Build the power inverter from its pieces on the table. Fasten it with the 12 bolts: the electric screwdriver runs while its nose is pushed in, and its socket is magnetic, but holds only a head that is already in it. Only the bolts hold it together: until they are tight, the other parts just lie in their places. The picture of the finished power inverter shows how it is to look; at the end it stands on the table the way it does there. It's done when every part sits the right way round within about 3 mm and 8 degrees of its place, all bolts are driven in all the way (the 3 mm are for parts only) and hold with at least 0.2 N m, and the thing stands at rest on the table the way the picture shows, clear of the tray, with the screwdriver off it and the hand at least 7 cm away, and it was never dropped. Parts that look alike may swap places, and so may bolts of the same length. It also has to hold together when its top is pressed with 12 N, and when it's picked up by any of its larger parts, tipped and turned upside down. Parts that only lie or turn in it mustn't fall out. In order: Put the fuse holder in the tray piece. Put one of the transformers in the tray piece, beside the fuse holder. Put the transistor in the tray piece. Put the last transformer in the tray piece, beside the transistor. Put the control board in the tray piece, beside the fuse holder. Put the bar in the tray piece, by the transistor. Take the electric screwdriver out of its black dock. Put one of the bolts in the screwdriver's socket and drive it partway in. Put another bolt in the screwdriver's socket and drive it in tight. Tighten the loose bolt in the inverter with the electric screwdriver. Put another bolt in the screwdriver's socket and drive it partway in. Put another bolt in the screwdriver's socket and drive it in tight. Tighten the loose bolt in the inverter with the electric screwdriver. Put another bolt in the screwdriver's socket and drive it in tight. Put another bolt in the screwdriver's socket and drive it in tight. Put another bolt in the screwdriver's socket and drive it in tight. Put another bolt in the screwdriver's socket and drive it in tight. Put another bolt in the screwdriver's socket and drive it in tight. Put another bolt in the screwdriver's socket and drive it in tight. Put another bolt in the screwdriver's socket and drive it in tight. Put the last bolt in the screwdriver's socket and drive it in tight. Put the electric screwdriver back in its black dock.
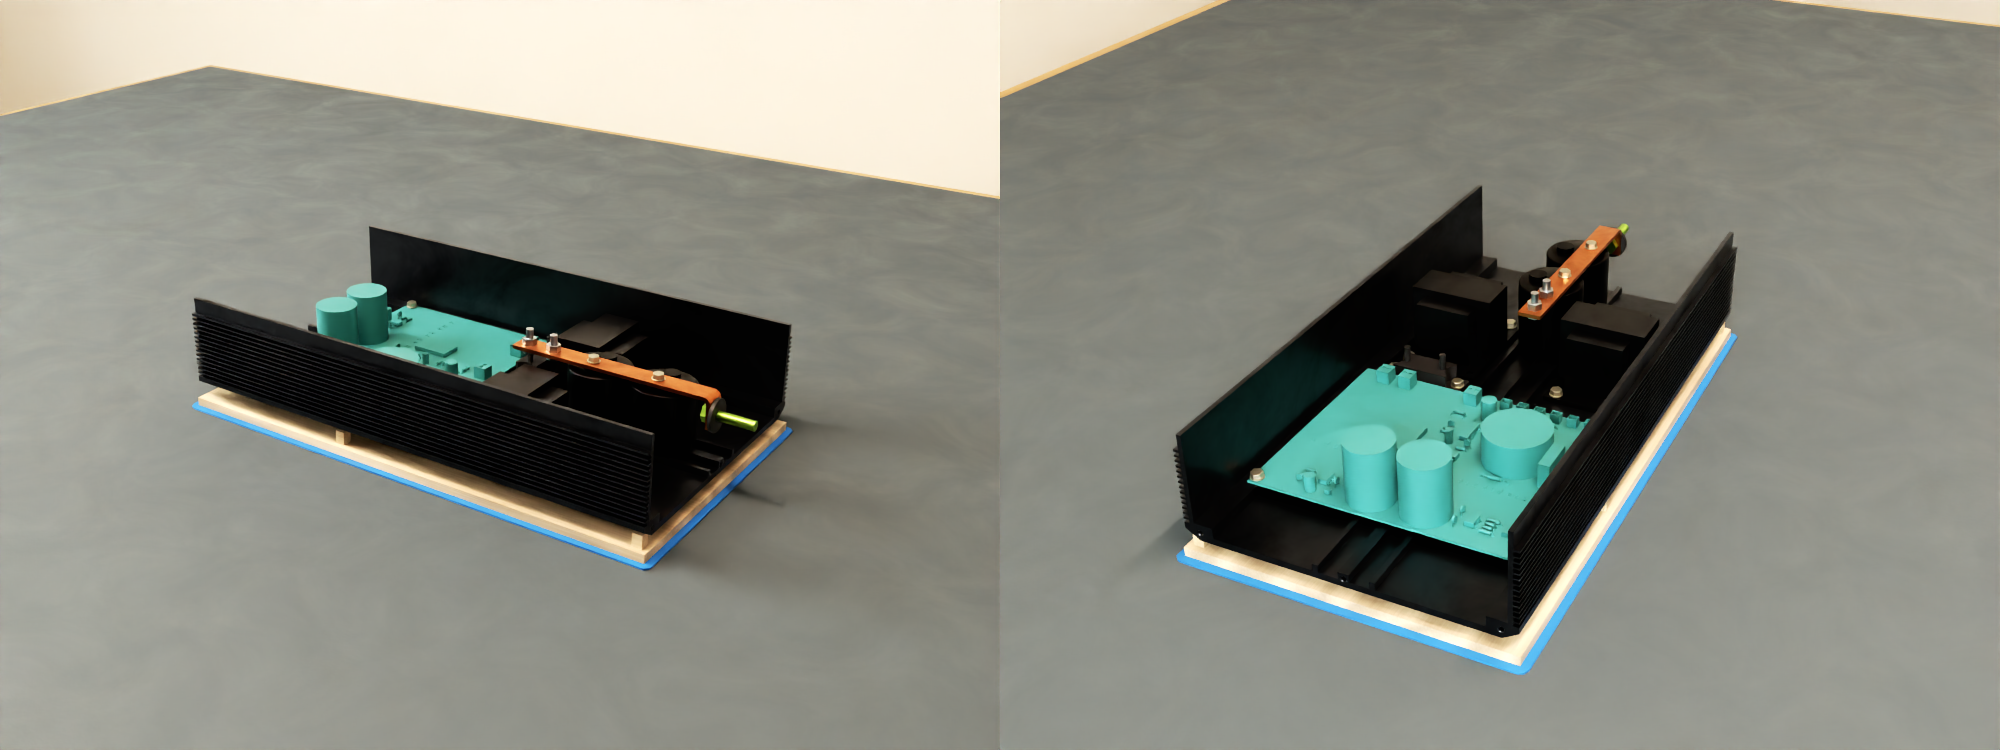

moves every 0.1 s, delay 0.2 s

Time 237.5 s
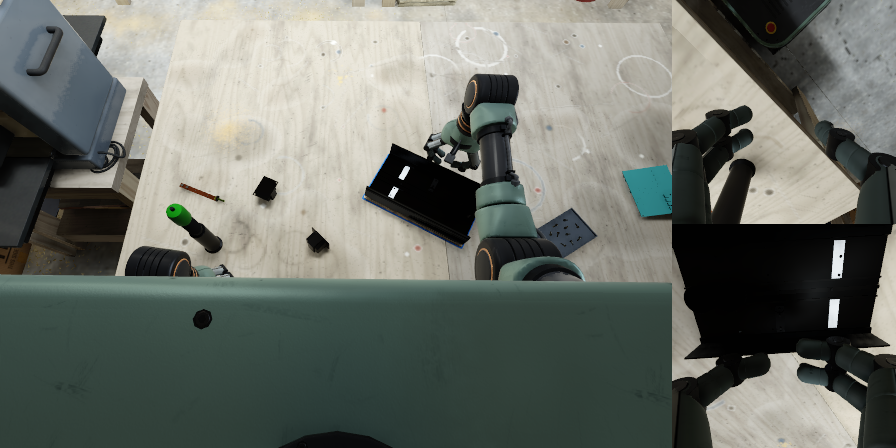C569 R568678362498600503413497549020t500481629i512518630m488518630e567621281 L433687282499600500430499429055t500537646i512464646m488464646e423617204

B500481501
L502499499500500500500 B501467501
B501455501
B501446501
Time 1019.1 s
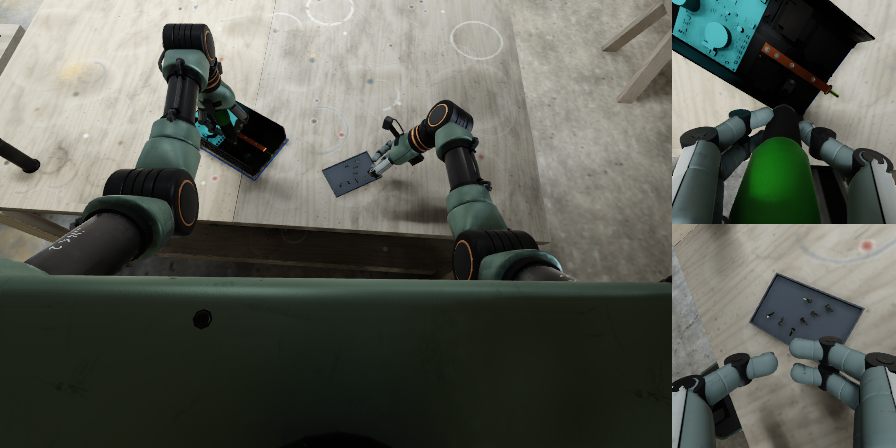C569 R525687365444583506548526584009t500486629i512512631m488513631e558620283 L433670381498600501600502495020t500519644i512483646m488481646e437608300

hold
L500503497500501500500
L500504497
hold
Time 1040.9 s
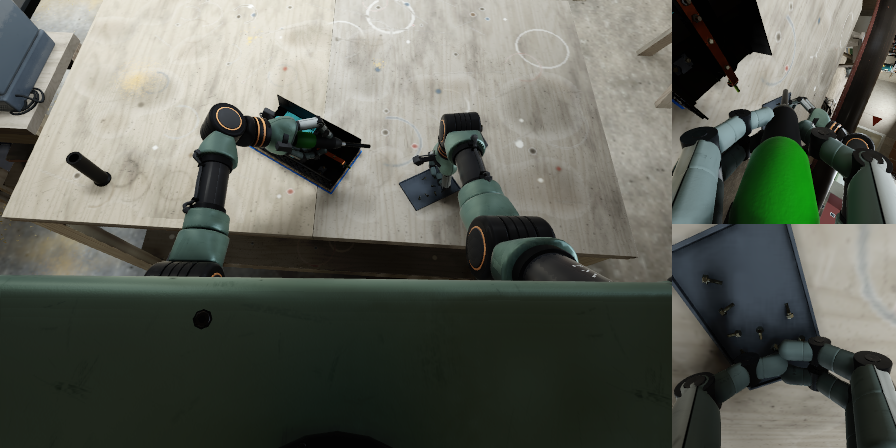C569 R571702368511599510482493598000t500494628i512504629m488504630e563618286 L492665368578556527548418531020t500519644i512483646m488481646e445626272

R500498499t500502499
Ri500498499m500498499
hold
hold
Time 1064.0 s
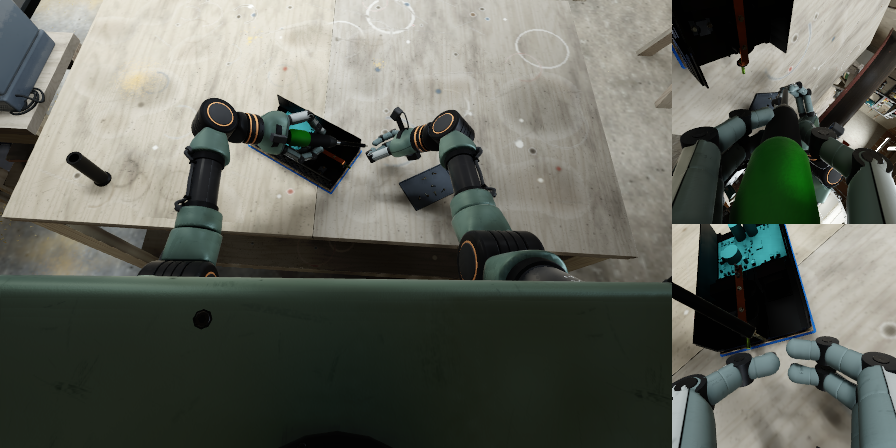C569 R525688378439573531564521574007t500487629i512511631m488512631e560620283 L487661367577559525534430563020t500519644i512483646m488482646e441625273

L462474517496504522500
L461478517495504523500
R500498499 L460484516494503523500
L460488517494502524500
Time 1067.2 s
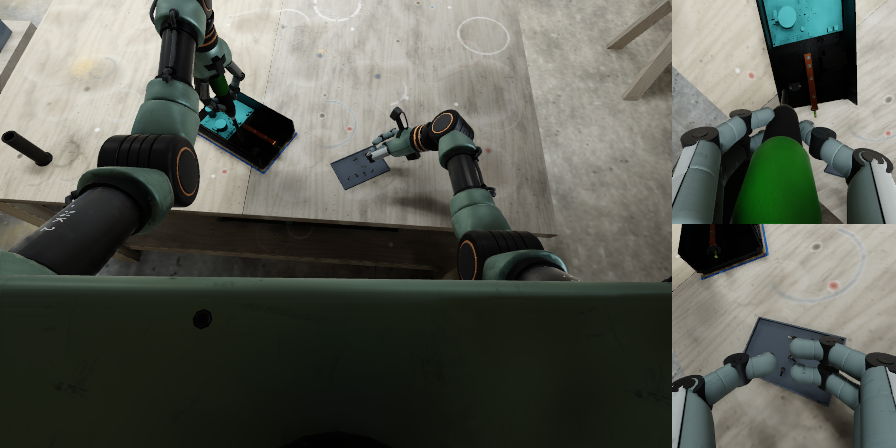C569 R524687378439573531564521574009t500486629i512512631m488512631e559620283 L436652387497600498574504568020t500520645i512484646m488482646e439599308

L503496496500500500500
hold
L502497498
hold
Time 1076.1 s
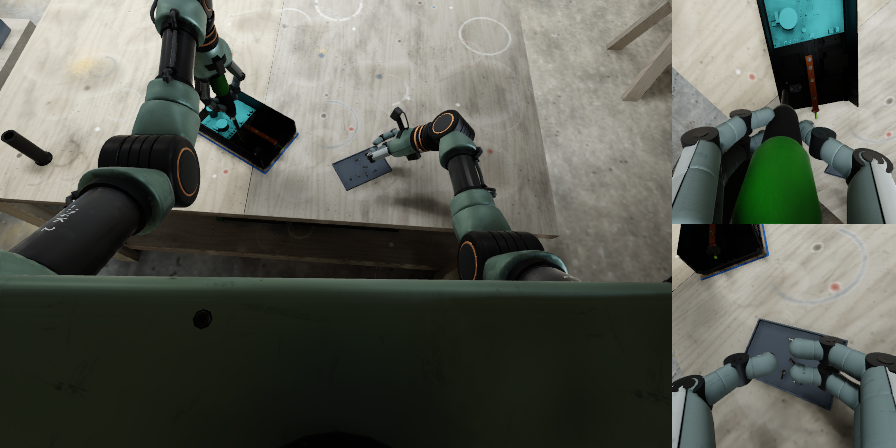C569 R525687378439573531564521574009t500486629i512512631m488512631e560620282 L437652386497600497574504568020t500520645i512484646m488482646e440599307

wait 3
L500499498
L500503498
L500509499
L501515500
L501518500
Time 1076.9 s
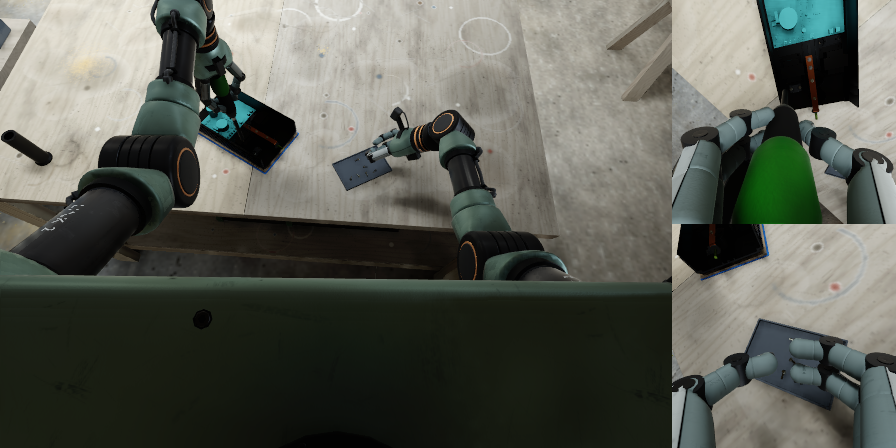C569 R525687378439573531564521574009t500486629i512512631m488512631e560620283 L437654386497600498574504568020t500520645i512484646m488482646e440599308

L501519500
L500516500
L500511499
L500507498
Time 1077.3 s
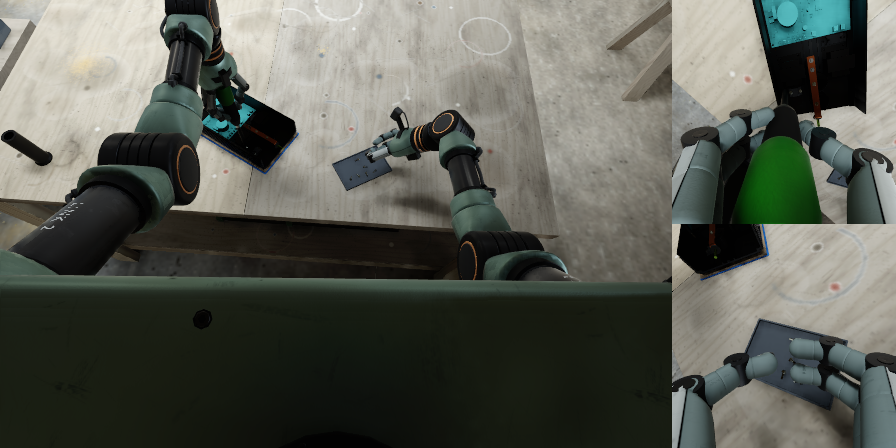C569 R525687378439573531564521574009t500486629i512512631m488512631e560620282 L437663387497600497574504568020t500520645i512484646m488482646e440598308

L500503498
L500500498
hold
hold
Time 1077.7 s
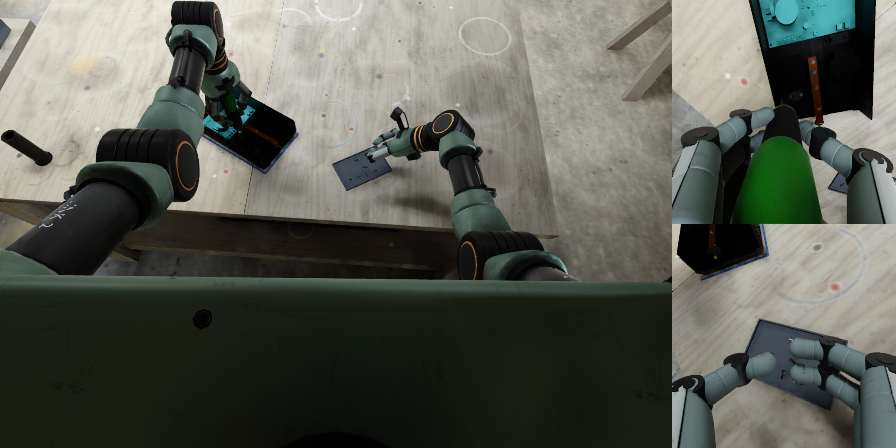C569 R525687378439573531564521574009t500486629i512512631m488512631e560620282 L437666387497600497574504568020t500520645i512484646m488482646e440597309

L500498498
hold
hold
hold
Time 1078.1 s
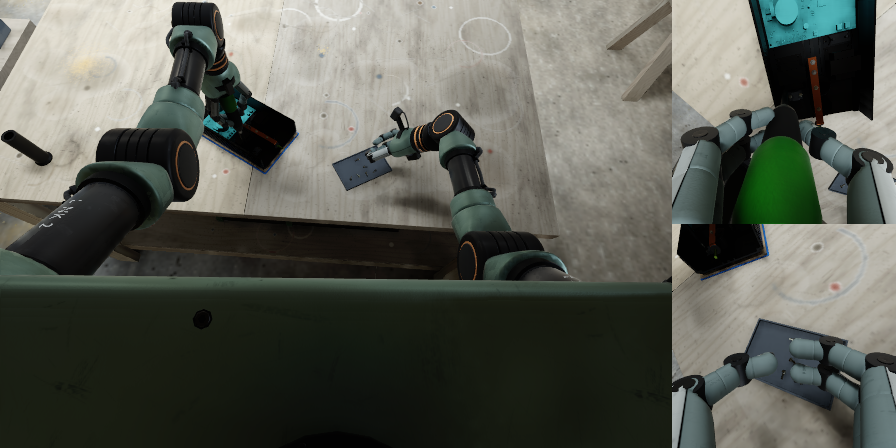C569 R525687378439573531564521574009t500486629i512512631m488512631e560620282 L437667387497600497574504568020t500520645i512484646m488482646e440597309

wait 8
Lm500527487
hold
hold
hold
hold
hold
Li500522490
hold
hold
L501498497
L501500497
hold
L500499499
L500500499
L500500498
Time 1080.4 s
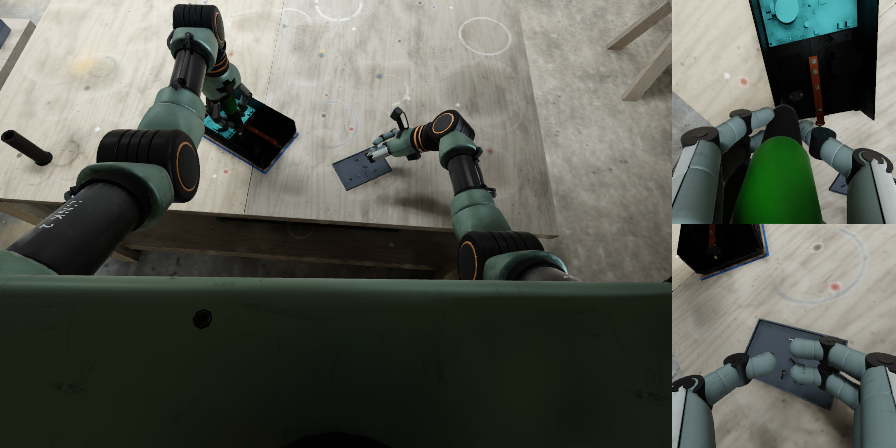C569 R525687378439573531564521574009t500486629i512512631m488512631e560620282 L437667387497600497574504568020t500520645i512484646m488482646e440597309

hold
hold
hold
Lt500469484
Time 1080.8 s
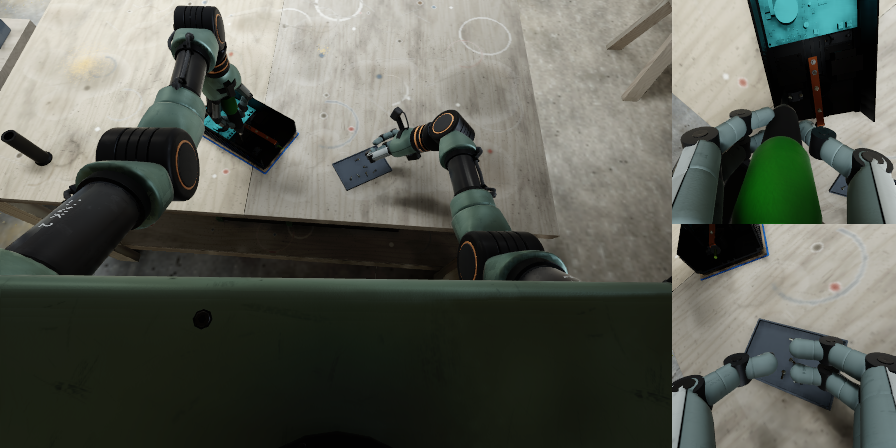C569 R525687378439573531564521574009t500486629i512512631m488512631e560620282 L437668387497600497574504568020t500520645i512484646m488482646e440597309

hold
L500498498
L500500498
L501502498
L501503498
L500504497
hold
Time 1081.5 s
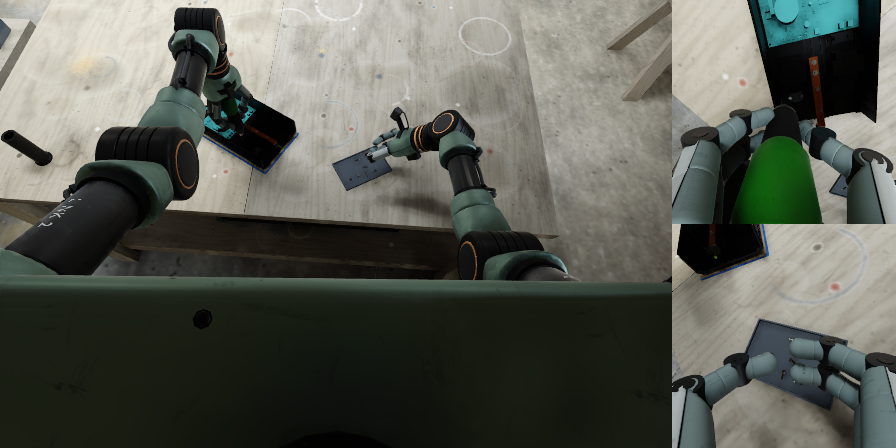C569 R525687378439573531564521574009t500486629i512512631m488512631e560620283 L437669387497600498574504568020t500520645i512484646m488482646e440596310

L500503497
L500503497
hold
L500503496
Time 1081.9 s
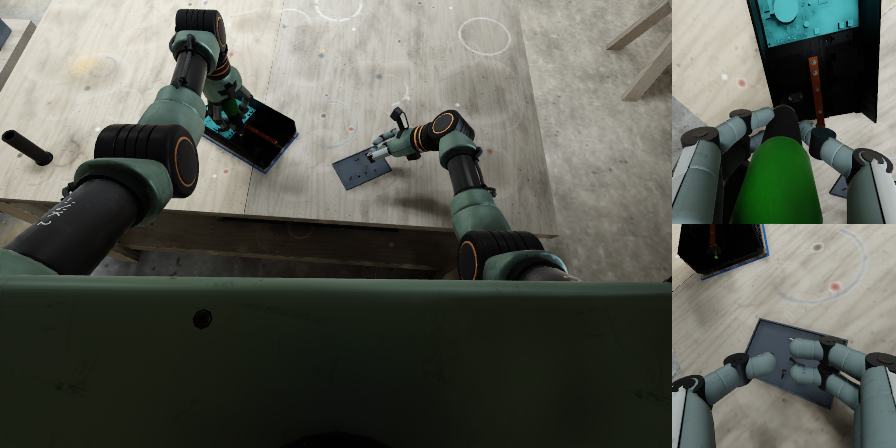C569 R525687378439573531564521574009t500486629i512512631m488512631e560620283 L437670388497600498574504568020t500520645i512484646m488482646e440596310

hold
hold
L500504496
hold
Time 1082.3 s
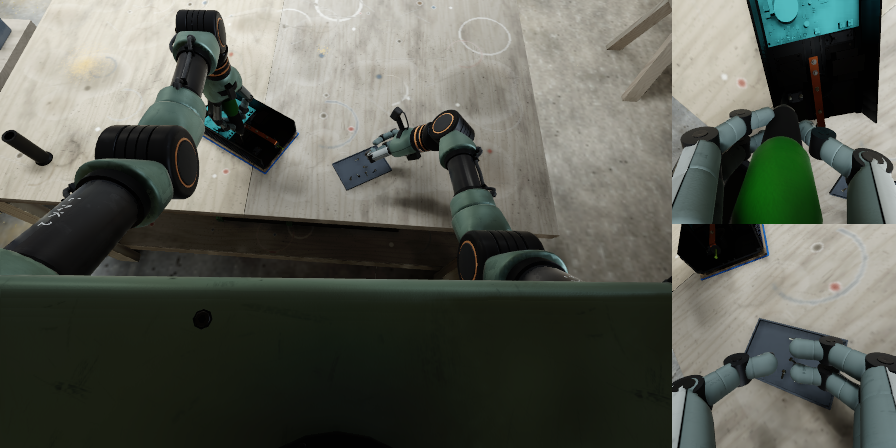C569 R525687378439573531564521574009t500486629i512512631m488512631e560620283 L437670387497600498574504568020t500520645i512484646m488482646e440597310

hold
hold
hold
L500504497
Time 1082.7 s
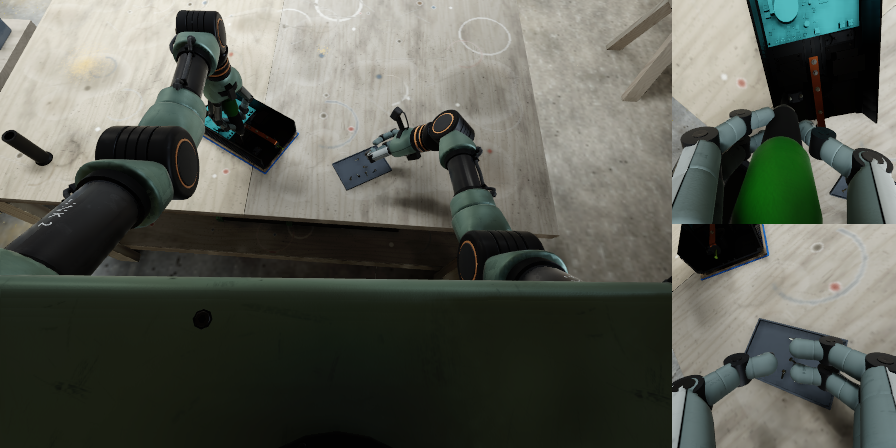C569 R525687378439573531564521574009t500486629i512512631m488512631e560620283 L437670387497600498573504568020t500520645i512484646m488482646e440597310

hold
hold
hold
hold
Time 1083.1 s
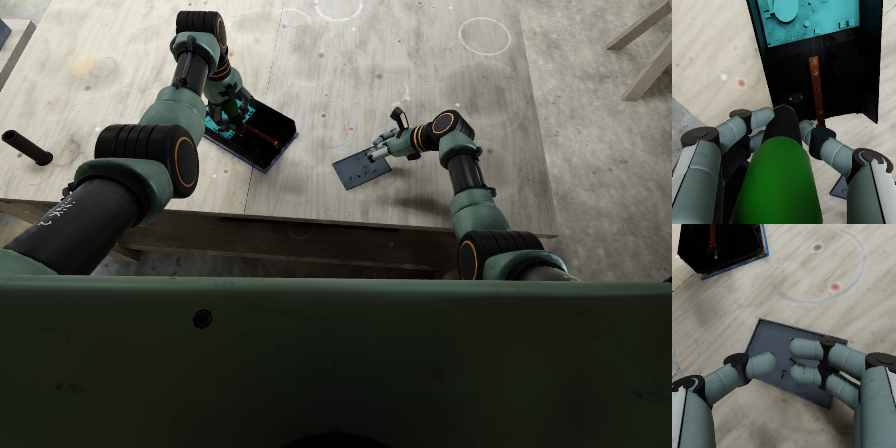C569 R525687378439573531564521574009t500486629i512512631m488512631e560620283 L437670388497600498573504568020t500520645i512484646m488482646e440596310

hold
L500504496
hold
hold
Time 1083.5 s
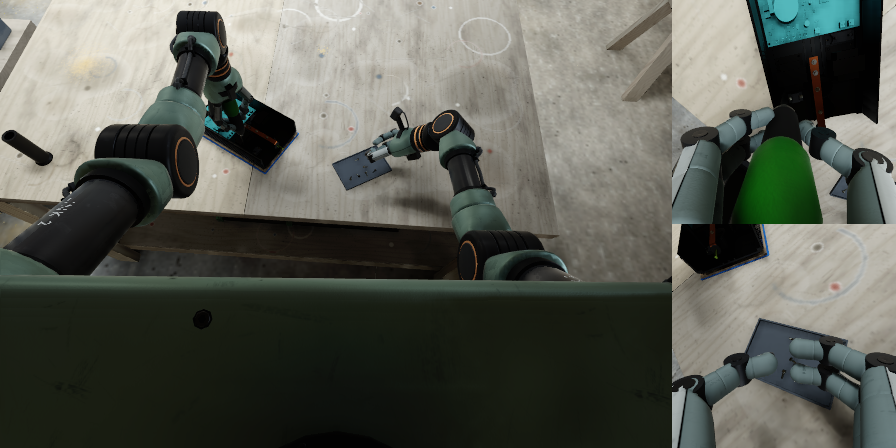C569 R525687378439573531564521574009t500486629i512512631m488512631e560620283 L437670388497600498573504568020t500520645i512484646m488482646e440596310

hold
hold
hold
hold
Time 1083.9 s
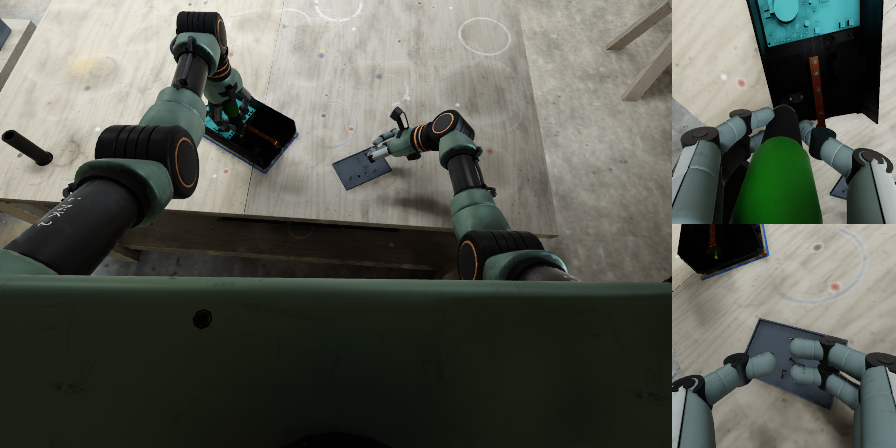C569 R525687378439573531564521574009t500486629i512512631m488512631e560620283 L437670387497600498573504568020t500520645i512484646m488482646e440597310

L500504497
hold
hold
hold
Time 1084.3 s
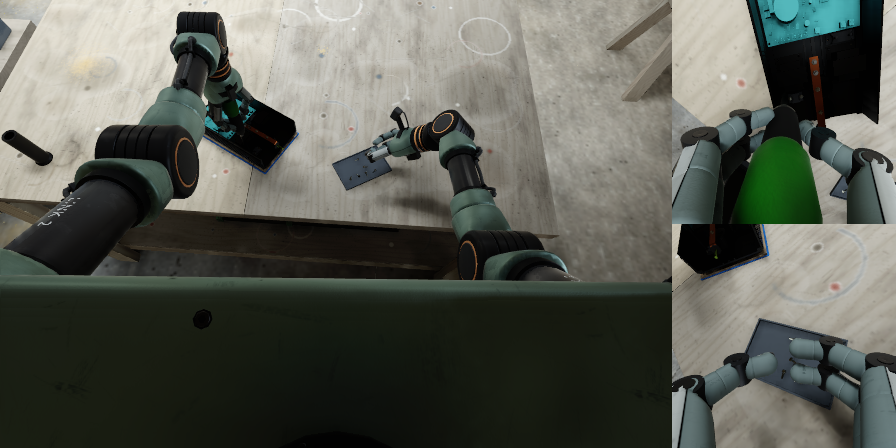C569 R525687378439573531564521574009t500486629i512512631m488512631e560620283 L437671388497600498573504568020t500520645i512484646m488482646e440596310

hold
hold
hold
hold
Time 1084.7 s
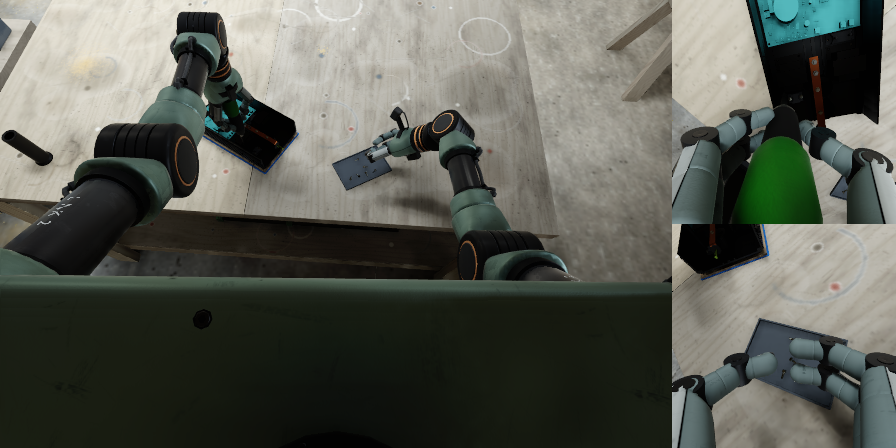C569 R525687378439573531564521574009t500486629i512512631m488512631e560620283 L437671388497600498573504568020t500520645i512484646m488482646e440596310

L500504496
hold
hold
hold
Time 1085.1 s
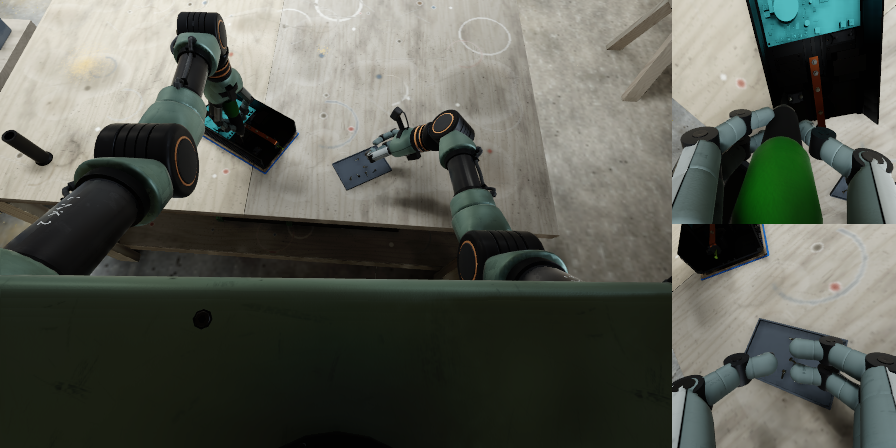C569 R525687378439573531564521574009t500486629i512512631m488512631e560620283 L437671387497600498573504568020t500520645i512484646m488482646e440596310

hold
hold
hold
hold
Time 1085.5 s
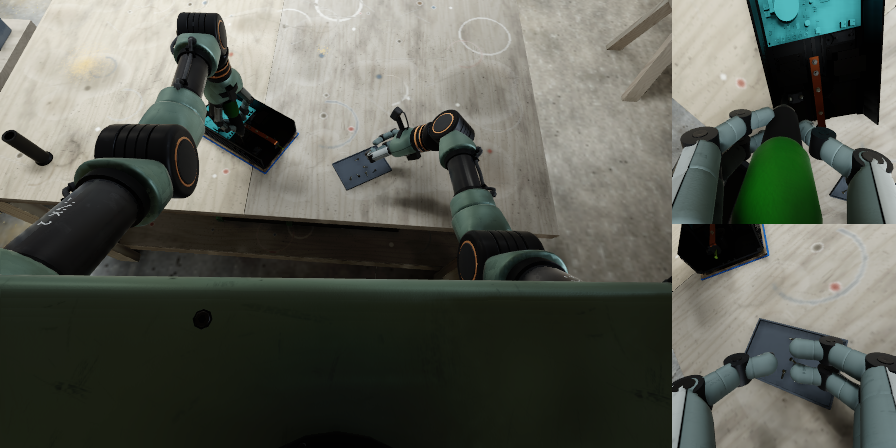C569 R525687378439573531564521574009t500486629i512512631m488512631e560620283 L437671387497600498573504568020t500520645i512484646m488482645e440596310

L500504497
hold
hold
hold
hold
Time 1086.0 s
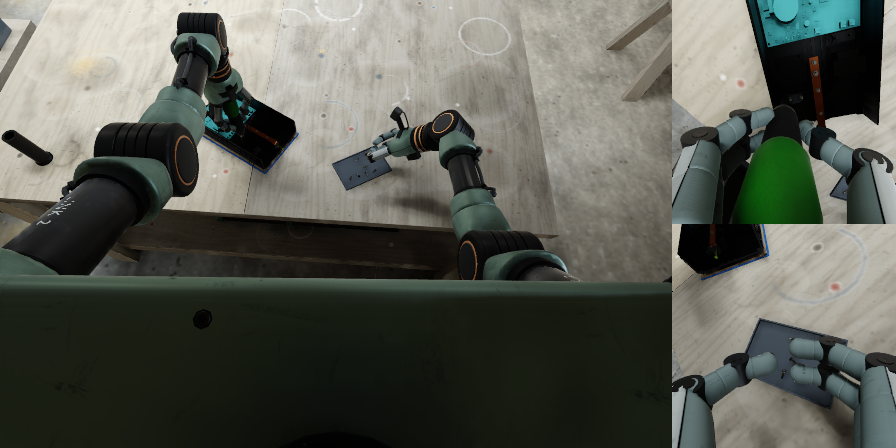C569 R525687378439573531564521574009t500486629i512512631m488512631e560620283 L437671388497600498574504568020t500520645i512483646m488481646e440596310

hold
L500504496t500483494i500512496m500514495
Lt500499500i500501500m500501500
Lt500501500i500499500m500499500
Lt500503500i500498500m500498500
Li500498500m500498500
Li500498500
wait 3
L500504496
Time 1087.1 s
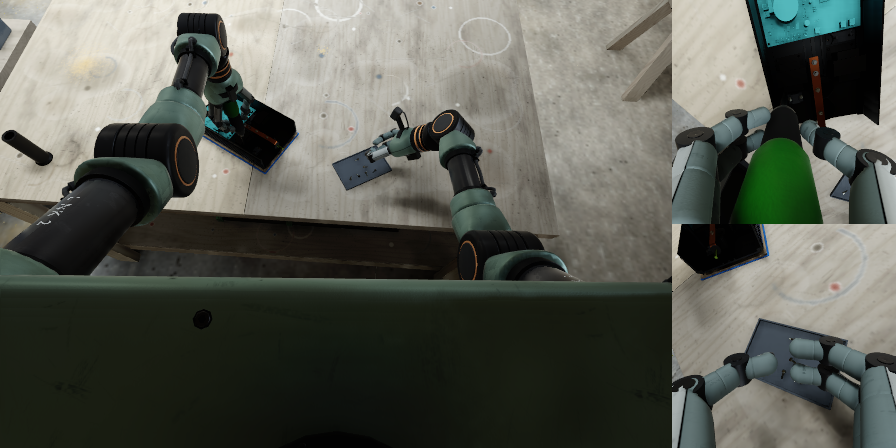C569 R525687378439573531564521574009t500486629i512512631m488512631e560620283 L437671388497600498574503568027t500523645i512480646m488478646e440596310

L500504496499500499500
hold
L499503496499500500500t500496501i500504501m500503501
hold
L500504496t500496500i500504500m500504500
Lt500494498i500505499m500504499
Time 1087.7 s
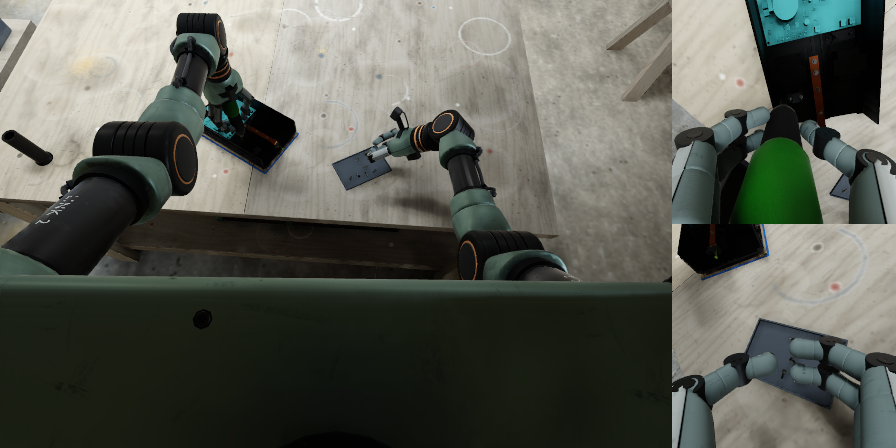C569 R525687378439573531564521574009t500486629i512512631m488512631e560620283 L437671387498600497574503568025t500522646i512481647m488479647e440595311

Lt500481492i500515494m500514495
Lt500470484i500524489m500523490
Lt500467481i500526487m500526488
Lt500467482i500526488
Lm500526489
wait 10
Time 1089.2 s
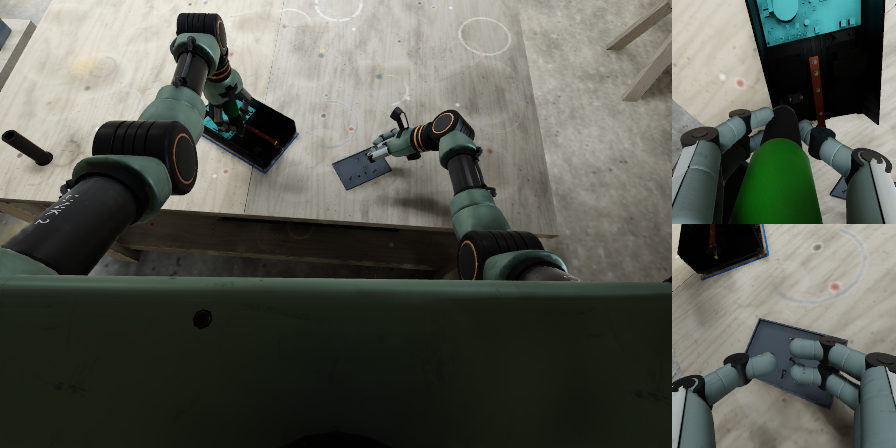C569 R525687378439573531564521574009t500486629i512512631m488512631e560620283 L437671388498600498574503568020t500519645i512483646m488481646e440595311

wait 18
Lm500526488
R502500498500500499500t500501500i500499500m500499500 L500503496
R508501496498499496500t500504499i500497499m500497499 L500502496
R517504493496498493500t500507497i500494497m500494497 L500500496
R528506489495498488500t500508495i500493496m500493496 L500496496
R536508486493497483500t500499502i500501501m500501501 L500490497
R541509485491497480500t500496503 L501480497
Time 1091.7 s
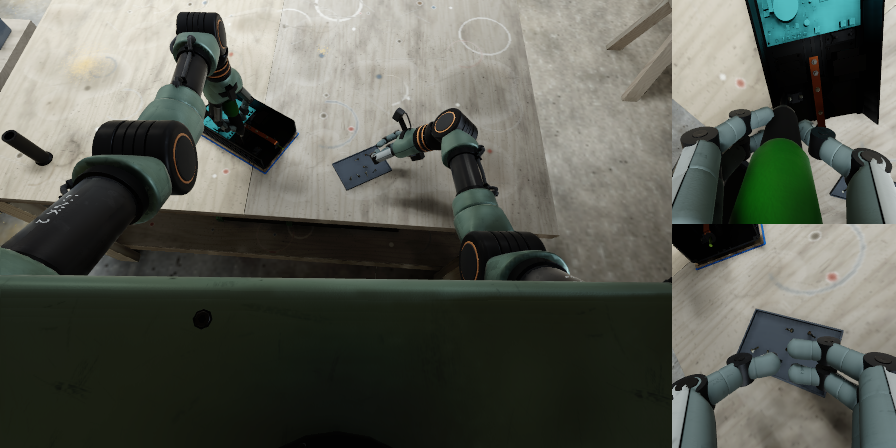C569 R530689376445579527564519575000t500491627i512509629m488508629e562621282 L437671387498600497574503568020t500519645i512483646m488481646e440596310

R543508485491498480500 L503470497
R544509482491499480500 L506468495501501498500
R544510481491499479500 L512472492502503494500
R543511482491500478500 L521483485503505490500t500468483
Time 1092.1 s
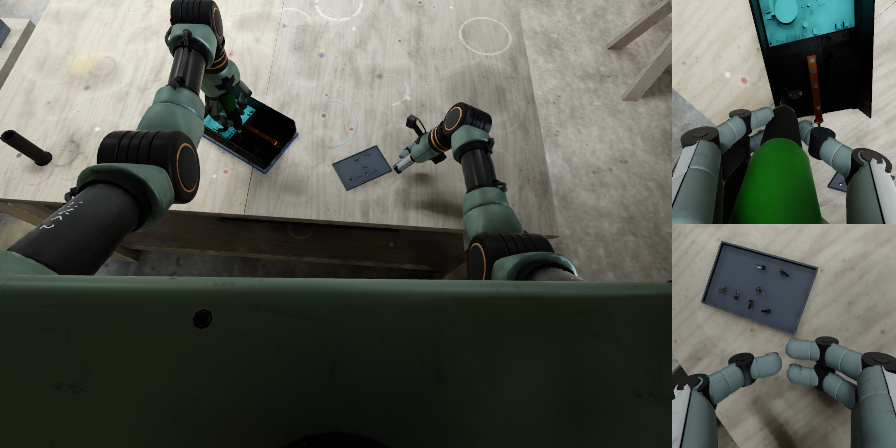C569 R549693369469594515565510575004t500489629i512510630m488510630e565621282 L438662387498600497574503568020t500519645i512483646m488481646e440600307

R541511484492500479500 L529493479505507485500
R538510486493501481500 L536501475507509482500
R532508488494501483500 L539506472509509480500
R521505492496501488500 L541507470509509478500
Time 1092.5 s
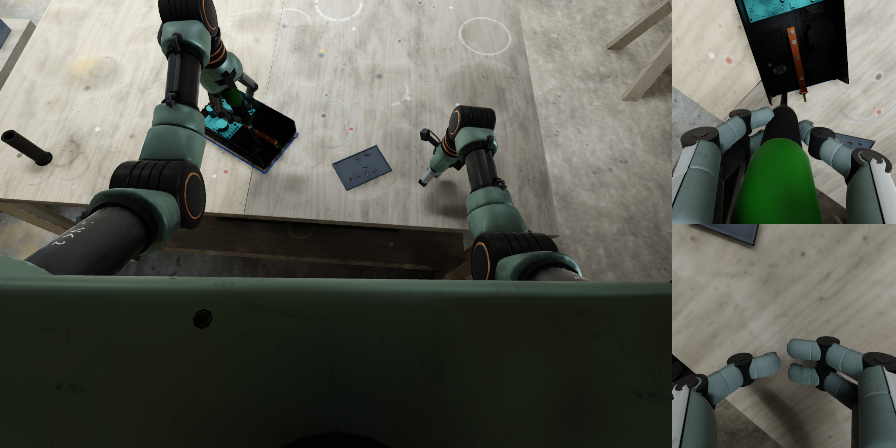C569 R568699362499600503567499575005t500489629i512511631m488510631e566620283 L448657380515599503578486561020t500519645i512483646m488481646e440611297

R510502495498500494500 L539506471509507478500
R504500497 L539507471510506478500
R501499498500500499500 L541508470510505478500
R500499499 L541507470511504478500
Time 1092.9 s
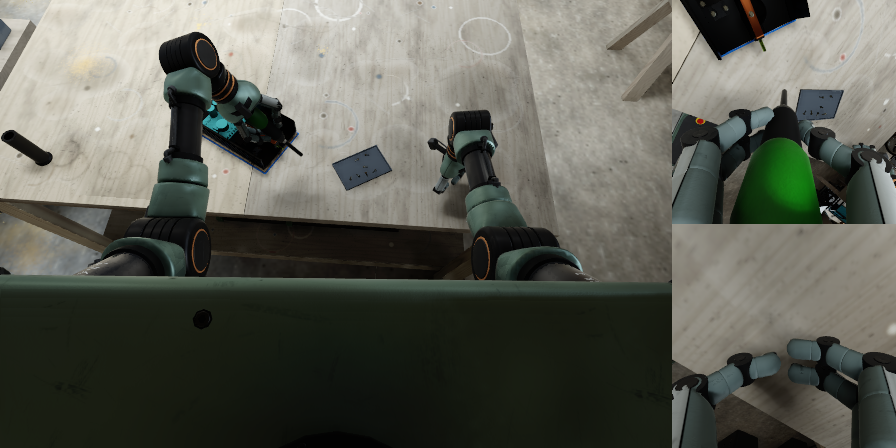C569 R577701359514599497567493574005t500489629i512511631m488510631e565619284 L467660369546588513575454547020t500519645i512483646m488481646e440622279

L540506472510502479500
L536506476509501482500
L529505481507500485500
L519504487505500490500
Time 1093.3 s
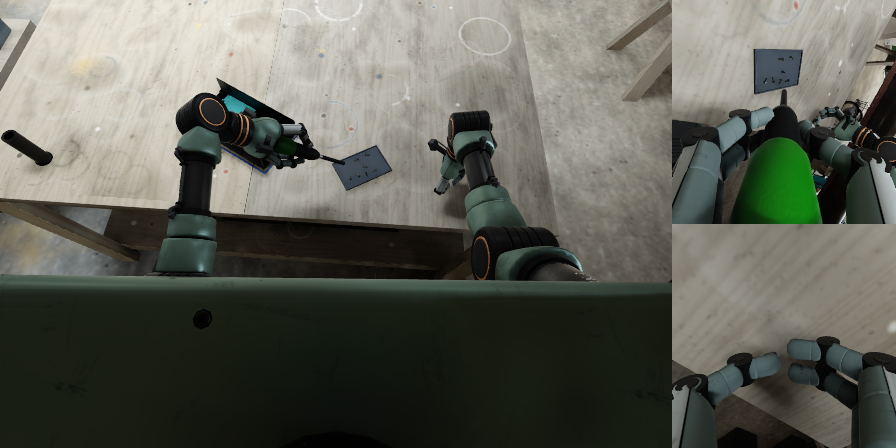C569 R577701360515599497567492574005t500489629i512511631m488510631e565619284 L485663358571567523558426534020t500519645i512483646m488481646e444629262

L510502492503500495500
L503499496501500498500
hold
L499499499
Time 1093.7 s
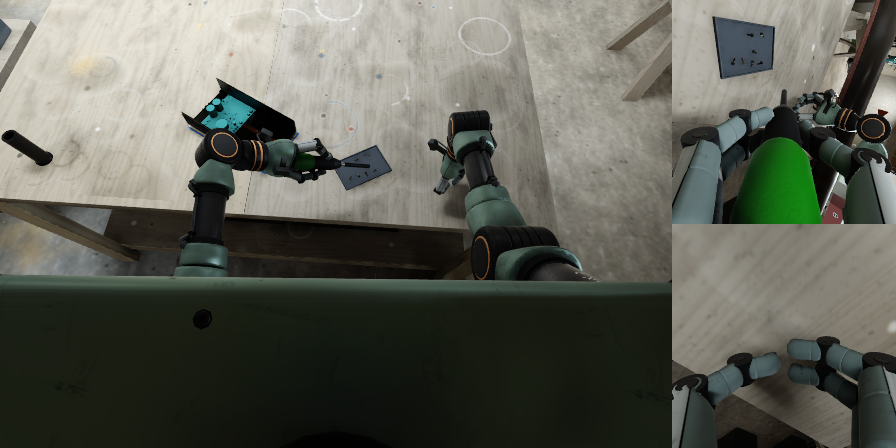C569 R577701360515599497567492574005t500489629i512511631m488510631e565619285 L493665353579556527548417529020t500519645i512483646m488481646e446630257

hold
hold
hold
B502503500
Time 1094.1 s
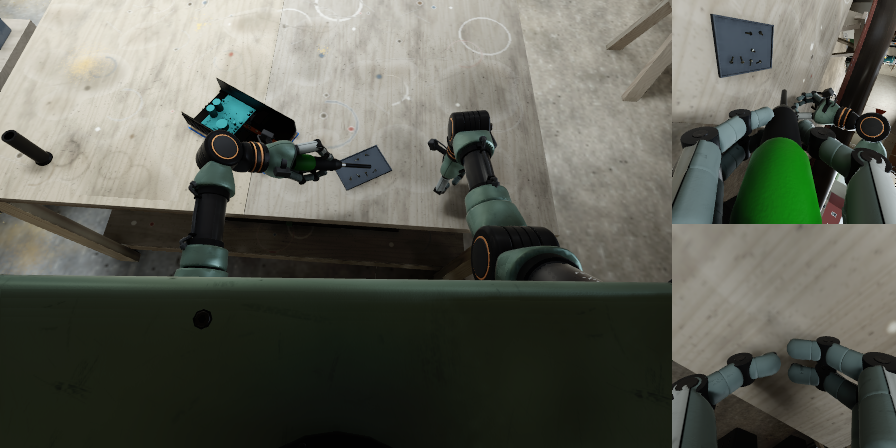C569 R577701360515599497567492574005t500489629i512511631m488510631e565619284 L493665353579555527548417529020t500519645i512483646m488481646e446630257

B506512500
B512525500
B518537500
B522545500
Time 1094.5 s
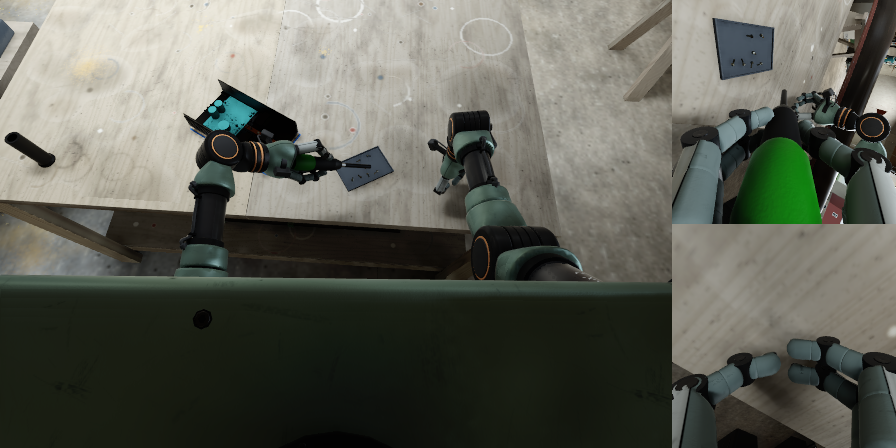C569 R575702360514599497567493574005t500489629i512511631m488510631e562619286 L491665354578556527549418529020t500519645i512483646m488481646e443630258

B525551500
B527555500
B528557500
B525552500
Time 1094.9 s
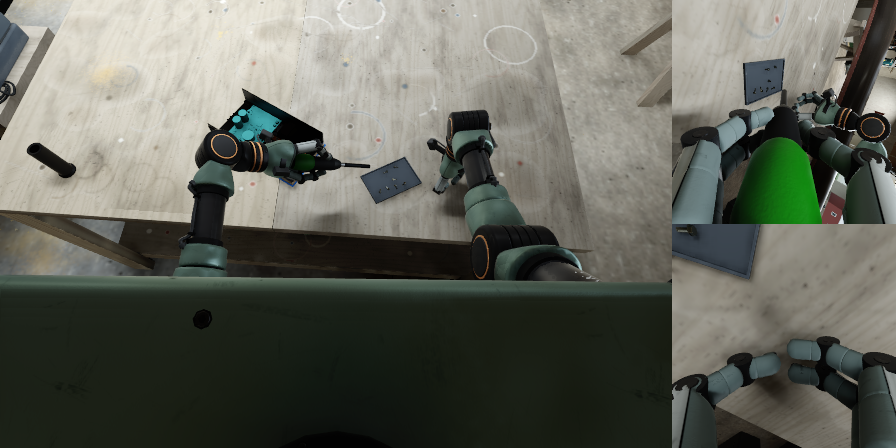C569 R577701360515599497567492574005t500489629i512511631m488510631e565619285 L492665353579555527548417529020t500519645i512483646m488481646e446630257

B523547500
B519539500
B515530500
B509518500
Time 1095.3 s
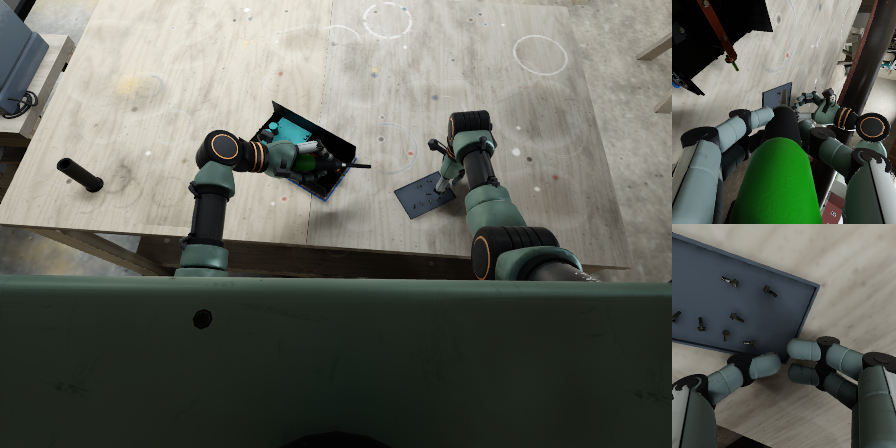C569 R578701359515599497567492574005t500489629i512511631m488510631e566619284 L493665353579555527548417529020t500519645i512483646m488481646e447630256

R503499498
hold
hold
Lm500527488
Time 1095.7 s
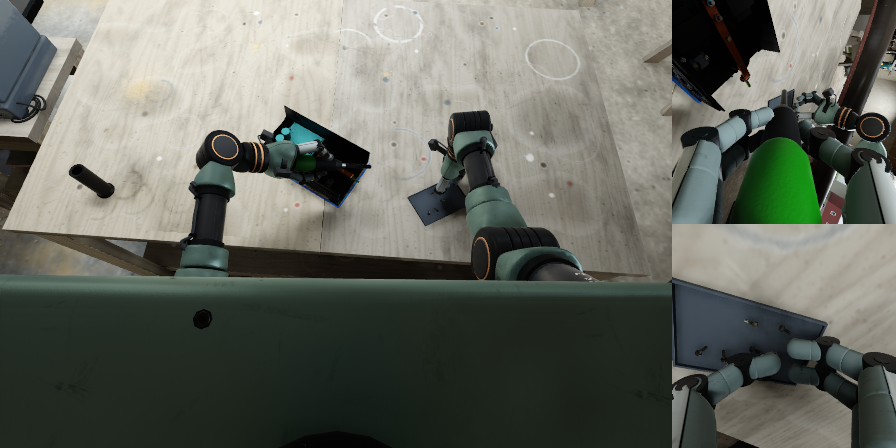C569 R578701359515599497567492574005t500489629i512511631m488510631e566619284 L493665352579555527548417529020t500519645i512483646m488481646e447630256

hold
hold
hold
hold
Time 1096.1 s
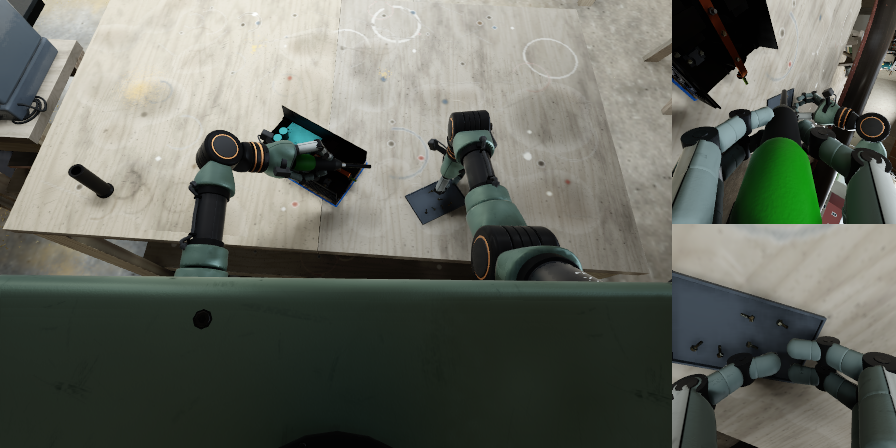C569 R577701360515599497567492574005t500489629i512511631m488510631e565619285 L493665353579555527548417529020t500519645i512483646m488481646e446630257

hold
hold
hold
hold
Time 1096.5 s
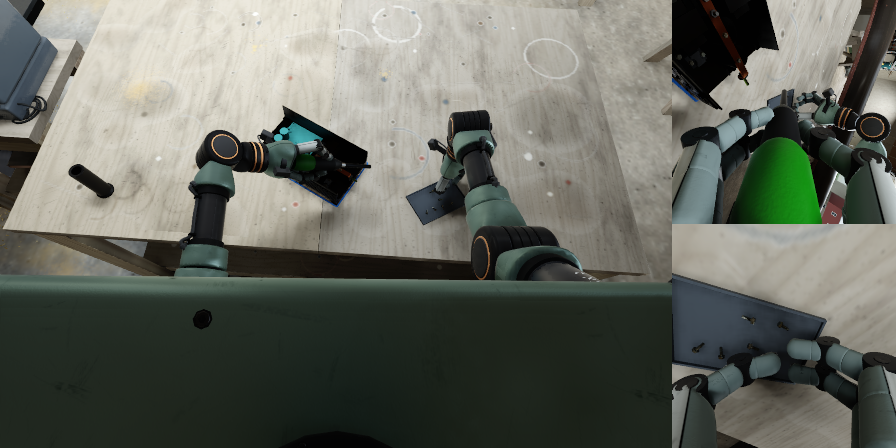C569 R577701360515599497567492574005t500489629i512511631m488510631e565619285 L492665353579555527548417529020t500519645i512483646m488481646e446630257

hold
hold
hold
hold
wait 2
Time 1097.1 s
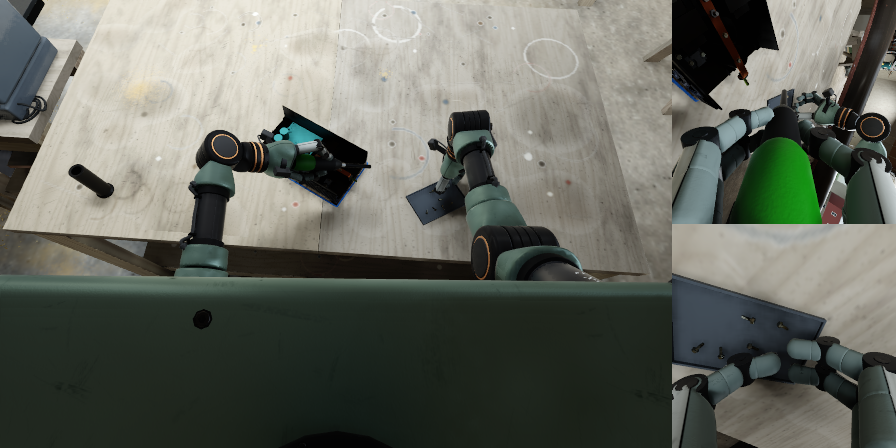C569 R577701360515599497567492574005t500489629i512511631m488510631e565619285 L493665353579555527548417529020t500519645i512483646m488481646e446630257

hold
hold
hold
hold
hold
hold
hold
hold
hold
hold
hold
hold
Lt500469484
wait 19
Lm500527487
hold
hold
Li500526488
hold
R500500499
R500502500
R500506501
R499511501
R499513502
R500512502
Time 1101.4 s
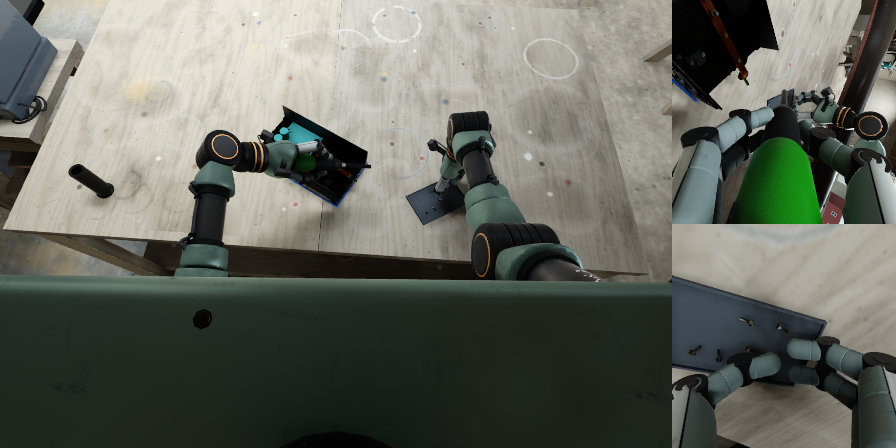C569 R577704360515599497567492574005t500489629i512511631m488510631e565618287 L493665353579555527548417529020t500519645i512483646m488481646e446630257

R501509502
R501506500
hold
R500499499
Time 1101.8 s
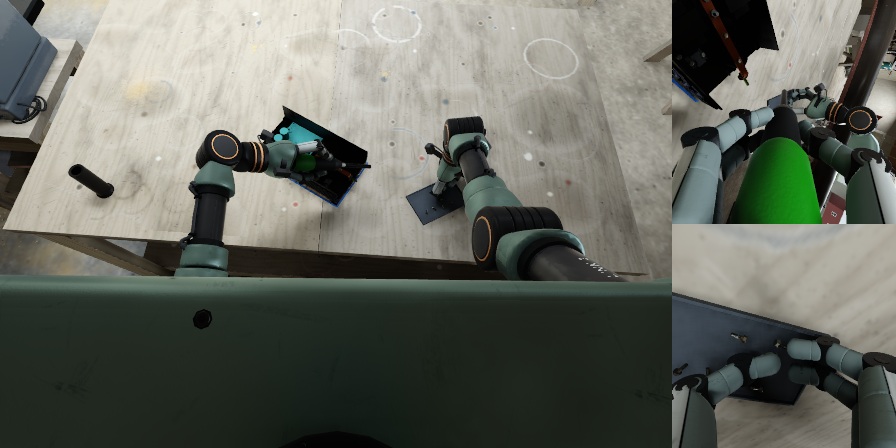C569 R577709362515599497567492574005t500489629i512511631m488510631e565614292 L493665353579555527548417529020t500519645i512483646m488481646e446630257

hold
hold
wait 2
R500500498
R500503498
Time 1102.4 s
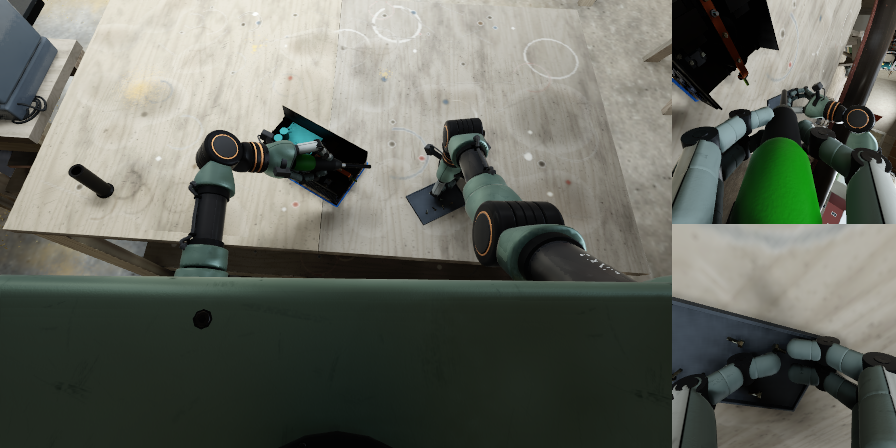C569 R577710362515599497567492574005t500489629i512511631m488510631e565614292 L493665353579555527548417529020t500519645i512483646m488481646e446630257

R500503498
R500502499
R499502498500499500500t500505501i500496501m500495500
R499501498i500496501
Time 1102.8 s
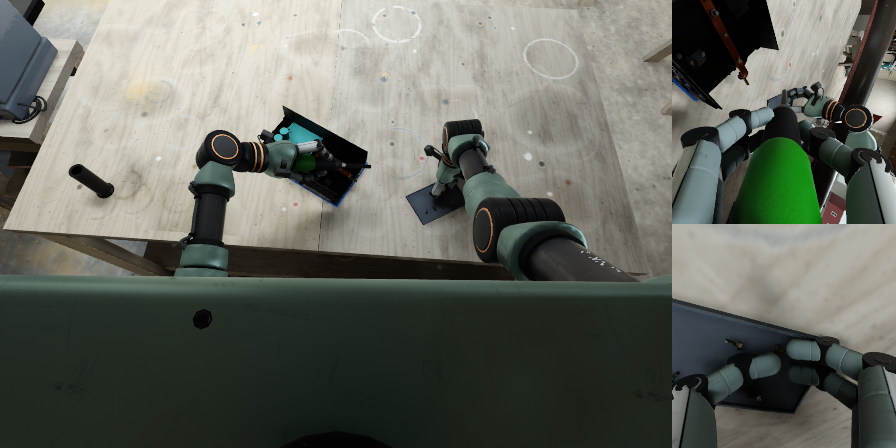C569 R577711362515599497567492574004t500489629i512510630m488510631e565613294 L493665353579555527548417529020t500519645i512483646m488481646e446630257

Rt500504501i500496501m500495500
Rt500500499i500500501m500499499
Rt500502498i500498499m500497498
Rt500505496i500496498m500495497
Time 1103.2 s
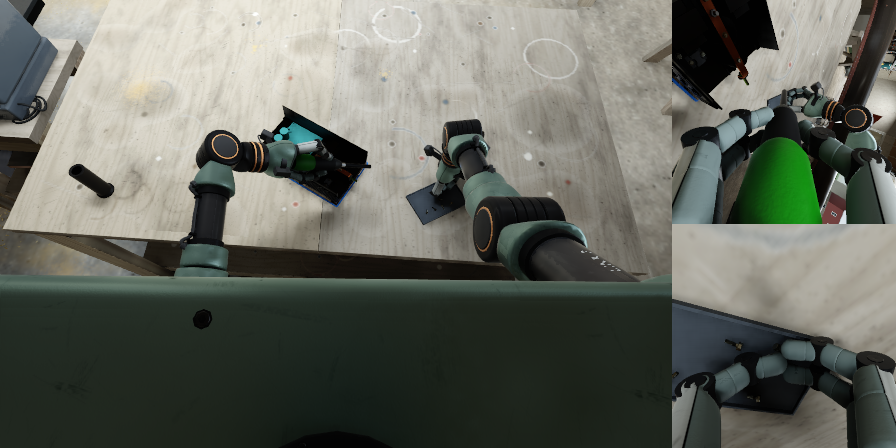C569 R577711362515599498566492574000t500494629i512506630m488506631e565613294 L493665353579555527548417529020t500519645i512483646m488481646e446630257

R499500497t500506496i500495498m500494497
Rt500503499i500498500m500497499
Rt500501500i500500501m500500501
R500499498
